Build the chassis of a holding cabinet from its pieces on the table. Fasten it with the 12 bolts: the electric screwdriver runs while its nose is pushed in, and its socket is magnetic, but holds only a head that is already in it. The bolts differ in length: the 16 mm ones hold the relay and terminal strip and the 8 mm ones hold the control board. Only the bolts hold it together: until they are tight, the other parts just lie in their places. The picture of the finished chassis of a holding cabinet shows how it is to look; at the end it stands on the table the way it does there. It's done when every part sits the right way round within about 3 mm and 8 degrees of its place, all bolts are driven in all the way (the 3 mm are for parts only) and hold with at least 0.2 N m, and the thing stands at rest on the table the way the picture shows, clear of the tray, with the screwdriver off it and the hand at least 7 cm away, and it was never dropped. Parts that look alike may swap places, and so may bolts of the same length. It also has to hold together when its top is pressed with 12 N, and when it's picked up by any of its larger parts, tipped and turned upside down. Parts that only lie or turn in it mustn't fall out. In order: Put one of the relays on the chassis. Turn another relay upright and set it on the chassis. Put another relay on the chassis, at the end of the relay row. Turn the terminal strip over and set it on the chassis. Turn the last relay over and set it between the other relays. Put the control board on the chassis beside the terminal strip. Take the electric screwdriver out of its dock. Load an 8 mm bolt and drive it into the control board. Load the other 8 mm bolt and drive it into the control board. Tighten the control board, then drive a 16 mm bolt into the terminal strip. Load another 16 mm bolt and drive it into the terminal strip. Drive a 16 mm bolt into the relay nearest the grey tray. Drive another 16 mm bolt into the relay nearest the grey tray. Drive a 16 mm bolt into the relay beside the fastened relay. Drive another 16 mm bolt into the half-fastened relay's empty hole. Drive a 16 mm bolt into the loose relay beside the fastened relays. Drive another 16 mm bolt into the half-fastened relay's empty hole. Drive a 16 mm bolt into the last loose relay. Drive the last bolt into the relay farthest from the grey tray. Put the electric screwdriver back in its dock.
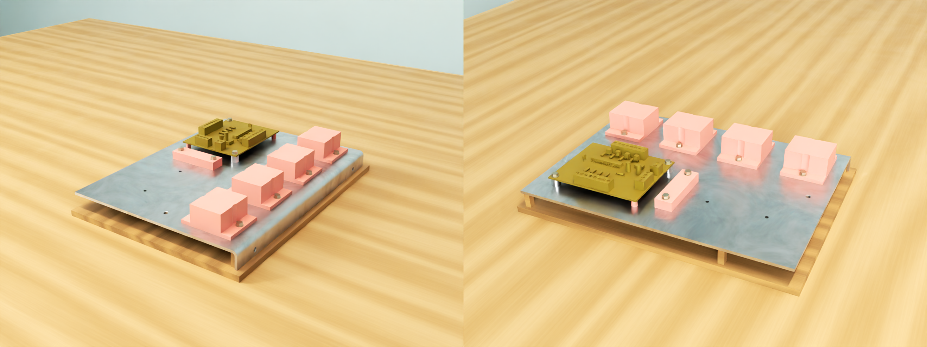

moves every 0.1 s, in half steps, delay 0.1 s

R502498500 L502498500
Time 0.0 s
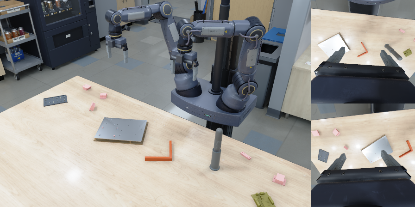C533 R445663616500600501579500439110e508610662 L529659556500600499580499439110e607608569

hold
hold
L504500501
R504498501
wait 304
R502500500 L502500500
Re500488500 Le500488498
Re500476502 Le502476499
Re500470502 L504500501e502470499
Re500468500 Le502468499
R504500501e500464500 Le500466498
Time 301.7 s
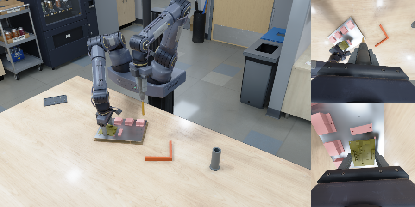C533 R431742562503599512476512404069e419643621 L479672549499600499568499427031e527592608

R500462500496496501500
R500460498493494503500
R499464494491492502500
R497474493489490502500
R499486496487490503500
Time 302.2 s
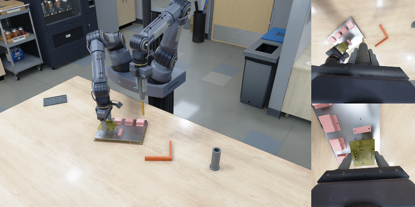C533 R431733561501600507481507402069e419636624 L479672549499600499568499427031e527592609

R499496498489492502500
R498506500496496501500
hold
R500502502
hold
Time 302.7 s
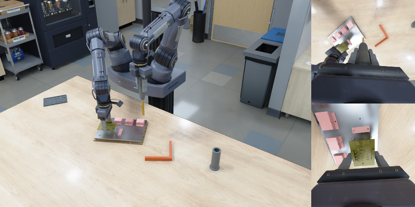C533 R430733560500600501485501401069e418634625 L479672549499600499568499427031e527592609

hold
hold
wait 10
R501504502498500500500
R503510503
R505520505496500499500
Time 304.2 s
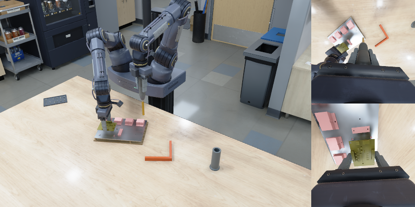C533 R431734560500600501486501401069e418634625 L479672549499600499568499427031e527592609

R505530505
R501530504
R499522504498500500500
R497514503
R499506504
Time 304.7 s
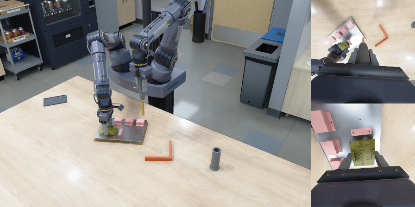C533 R431741560500600499486499401069e419637624 L479672549499600499568499427031e527592609

hold
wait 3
R500498502
hold
hold
hold
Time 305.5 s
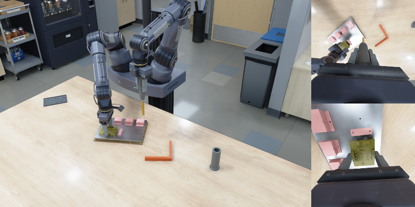C533 R431742560501600498486499401069e419637624 L479672549499600499568499427031e527592609

hold
R500500502
hold
R500500500
R500502500
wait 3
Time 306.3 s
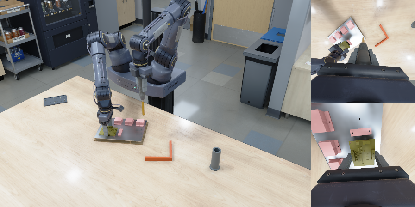C533 R431742560501600499486499401069e419638623 L479672549499600499568499427031e527592609

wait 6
R500502502500500502514
R500502502500500502513
hold
hold
hold
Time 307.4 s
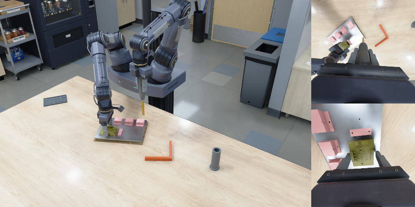C533 R431742560500600499486499401082e419638623 L479672549499600499568499427031e527592608

R500502502498500500500
hold
hold
hold
hold
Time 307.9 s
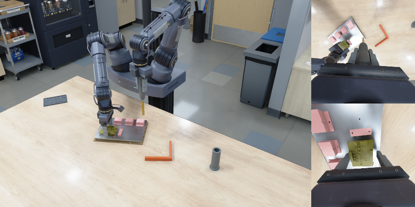C533 R431742560501600499486499401082e419638623 L479672549499600499568499427031e527592608

hold
hold
hold
hold
hold
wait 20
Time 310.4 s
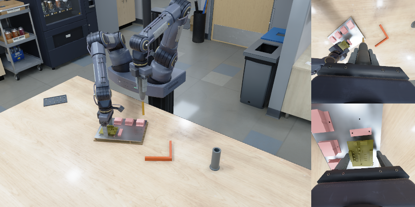C533 R431742560500600499486499401082e419638623 L479672549499600499568499427031e527592608

hold
hold
hold
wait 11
R499500504
R500496502
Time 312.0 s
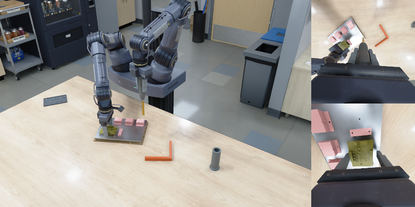C533 R431742560500600499486499401082e419638623 L479672549499600499568499427031e527592608

R500488502498500500506
R500472502
R501460506498500501507
R503458507
R503464507500502500505
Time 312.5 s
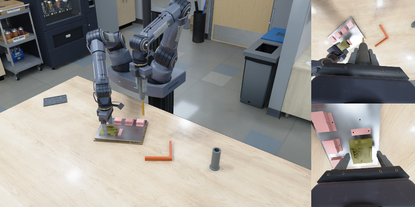C533 R431737560500600498486498401089e419634625 L479672549499600499568499427031e527592609

R501474506
R500484508498500500500
R500496508
R499508506
hold
